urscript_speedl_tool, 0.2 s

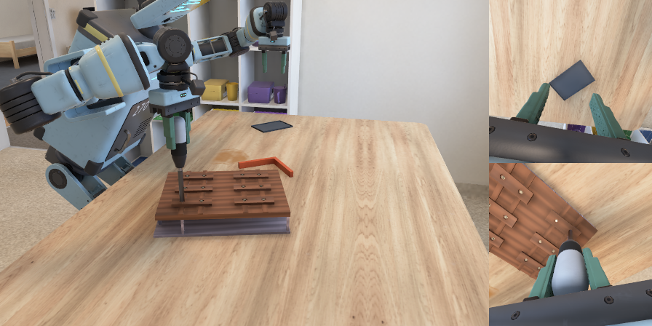R -151 308 887, 0 100 -1, -57 -1 -82, 36. L 109 274 1607, 0 100 0, -94 0 33, 60. Base. Camera 1286, 0 38 93, 100 1 0

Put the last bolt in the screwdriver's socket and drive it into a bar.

speedl(in_tool([0.000, 0.000, 0.000, 0.00, 0.00, 0.00]), a=5) # right
rq_move(254) # right
speedl(in_tool([0.000, 0.000, 0.000, 0.00, 0.00, 0.00]), a=5) # left
rq_move(117) # left
set_base([0.000, 0.000, 0.00])
